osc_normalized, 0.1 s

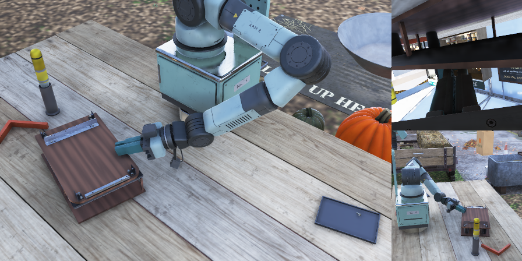R 364 -2 90, 68 -69 -24, 71 70 0, 6. Camera 835 708 871, -56 -51 -66, -67 75 -1

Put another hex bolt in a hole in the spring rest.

[0.005, 0.004, 0.013, 0.017, -0.003, -0.010, 1.00]
